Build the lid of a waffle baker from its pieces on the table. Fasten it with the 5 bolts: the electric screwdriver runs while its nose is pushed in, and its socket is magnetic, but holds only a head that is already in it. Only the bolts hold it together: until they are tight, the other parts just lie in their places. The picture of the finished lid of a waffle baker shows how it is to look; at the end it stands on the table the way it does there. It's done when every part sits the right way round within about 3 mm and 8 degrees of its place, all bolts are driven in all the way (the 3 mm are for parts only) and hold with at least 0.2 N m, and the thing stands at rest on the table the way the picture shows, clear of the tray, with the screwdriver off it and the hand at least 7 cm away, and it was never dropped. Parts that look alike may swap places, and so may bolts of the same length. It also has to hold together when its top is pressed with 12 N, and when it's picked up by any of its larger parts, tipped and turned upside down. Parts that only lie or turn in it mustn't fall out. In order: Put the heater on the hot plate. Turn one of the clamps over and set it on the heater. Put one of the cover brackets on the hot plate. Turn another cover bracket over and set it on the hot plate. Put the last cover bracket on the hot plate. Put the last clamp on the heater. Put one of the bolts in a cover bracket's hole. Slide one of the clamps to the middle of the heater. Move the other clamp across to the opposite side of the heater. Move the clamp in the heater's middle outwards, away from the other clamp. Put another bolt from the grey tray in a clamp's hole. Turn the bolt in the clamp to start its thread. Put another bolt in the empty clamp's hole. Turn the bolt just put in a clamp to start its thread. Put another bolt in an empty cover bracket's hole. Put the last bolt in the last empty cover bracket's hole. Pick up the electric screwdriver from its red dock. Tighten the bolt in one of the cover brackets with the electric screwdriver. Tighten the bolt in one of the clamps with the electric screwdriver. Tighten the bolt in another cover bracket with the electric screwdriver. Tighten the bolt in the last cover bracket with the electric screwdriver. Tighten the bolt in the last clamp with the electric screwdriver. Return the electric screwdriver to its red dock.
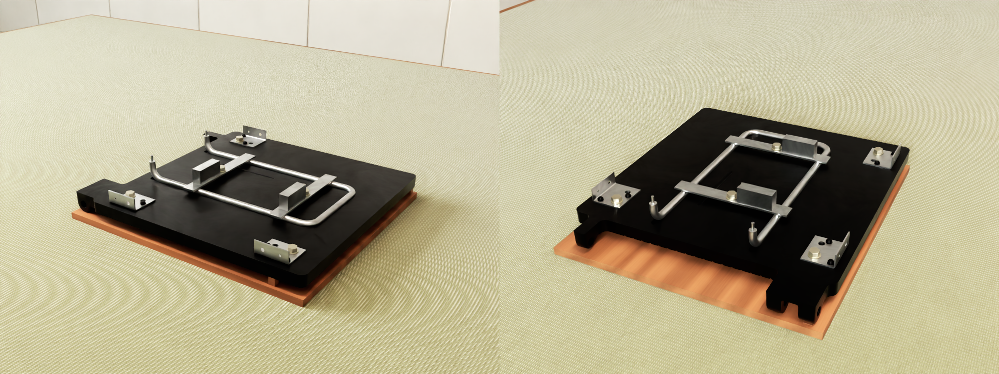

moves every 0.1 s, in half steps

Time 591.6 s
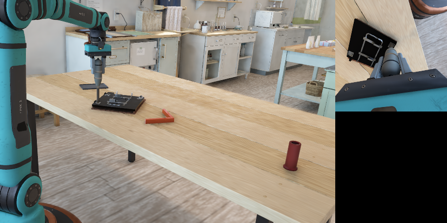C519 R429596637500600500416500445037

R501506498
R501506498
R501508498
R501510498
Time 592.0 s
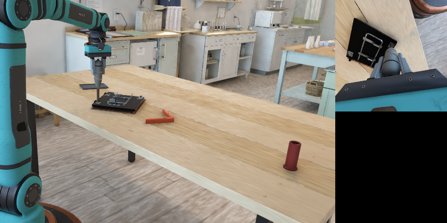C519 R429597637500600501416501445037

R501510498
R501510498
R501508498
R501508496
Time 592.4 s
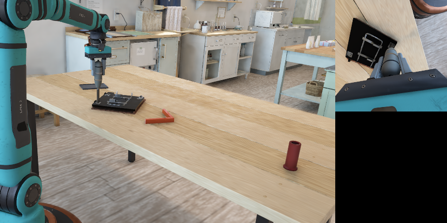C519 R429598638500600500416500445037

R501508496
R501508498
R501508498
R501510498
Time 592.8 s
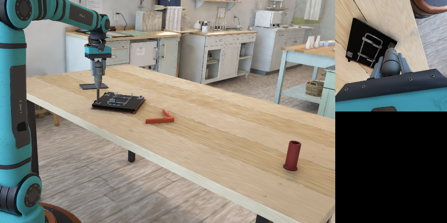C519 R429599638500600500416500445037

R499510498
R499512498
hold
R500514500
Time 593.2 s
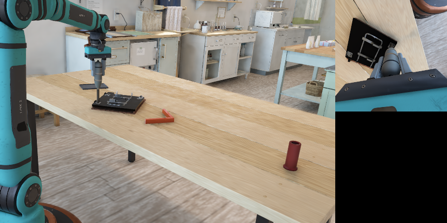C519 R429599637500600501416500445037

hold
hold
hold
hold
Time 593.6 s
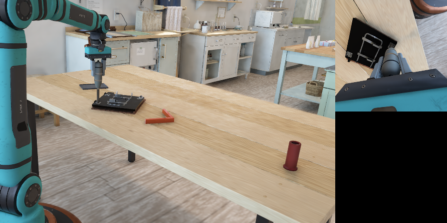C519 R429599638500600500416500445037

hold
R499512498
hold
hold
